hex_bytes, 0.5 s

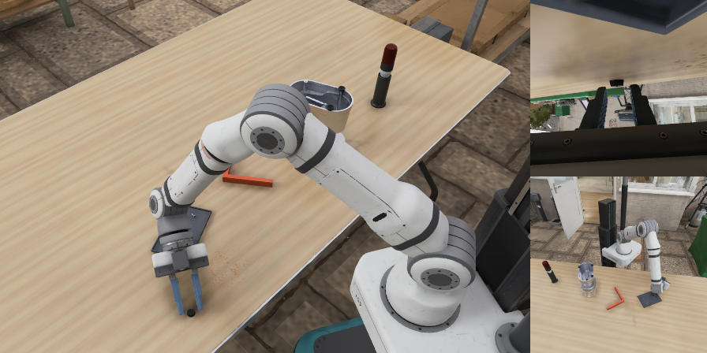R -147 899 455, 24 51 -83, 96 0 28, 28. Base. Camera 1679, 1 74 67, 100 -1 0

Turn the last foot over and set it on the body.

8587FD82C800800800BEC800800800
